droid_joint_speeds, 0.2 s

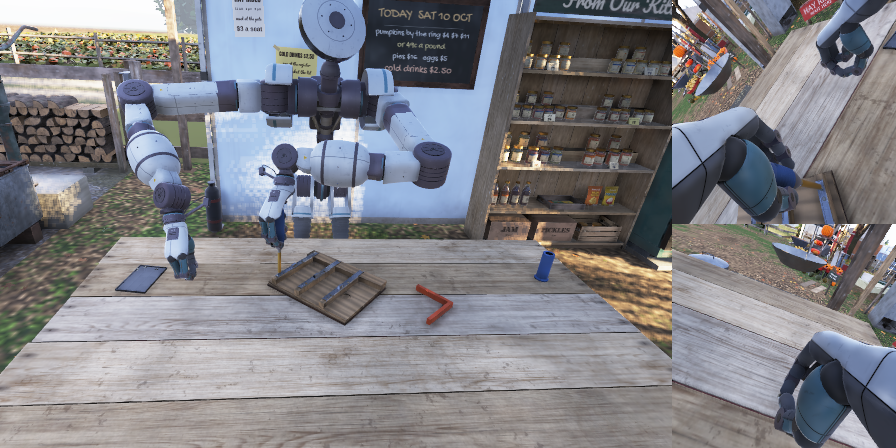R joints 110 80 -120 111 50 -27 63, 618 -432 72, -1 23 -97, 100 -7 -3, 0, tips 25 50 133, 28 65 136, 9 55 83. L joints 97 14 -93 114 42 -91 72, 557 -174 168, -3 20 -98, -91 41 11, 21, tips 21 -32 153, 34 -74 154, 9 -72 154. Torso joints 486. Base. Camera 1658 -118 750, -90 10 -43, 9 100 5

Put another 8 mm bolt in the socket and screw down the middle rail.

[-0.11, -0.29, 0.12, -0.03, 0.31, 0.12, 0.06, 1.00, -0.006, 0.000, 0.000, 0.000, 0.000, 0.000, 0.000, 0.000, 0.000, 0.00, 0.00, 0.00, 0.01, 0.00, -0.01, 0.00, 0.95, 0.000, 0.000, 0.000, 0.000, 0.000, 0.000, 0.000, 0.000, 0.000, 0.000, 0.000, 0.000, 0.00]
